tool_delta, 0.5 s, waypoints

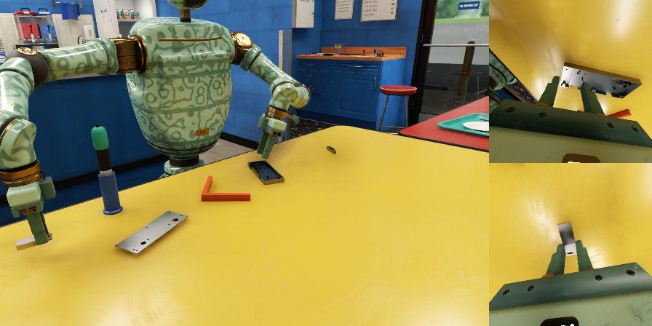R -423 363 596, 3 100 3, -46 -1 89, 22. L 51 362 1073, -33 94 -10, 29 0 -96, 42. Base. Camera 411, -1 35 94, 100 3 0

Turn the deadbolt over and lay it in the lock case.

R414525440500470431490 L500500500
